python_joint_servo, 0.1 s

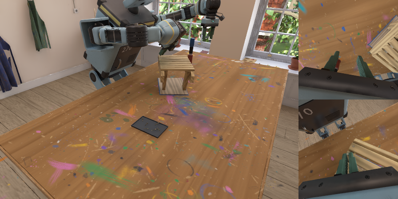R joints 128 13 -93 99 -44 81 96, 330 41 201, -60 18 -78, 26 97 2, 6. L joints 142 53 -93 94 104 -104 13, 520 320 282, 0 -1 -100, -49 -87 0, 52. Torso joints 358. Base. Camera 974 -1011 563, -50 71 -50, 81 58 2
right.servo_j([2.243, 0.233, -1.625, 1.730, -0.774, 1.415, 1.680])
right.gripper.move(0.006)
left.servo_j([2.483, 0.925, -1.618, 1.637, 1.824, -1.807, 0.225])
left.gripper.move(0.052)
torso.move(0.358)
base.move(0.000, 0.000, 0.000)

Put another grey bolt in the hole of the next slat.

right.servo_j([2.238, 0.231, -1.628, 1.731, -0.779, 1.410, 1.680])
right.gripper.move(0.000)
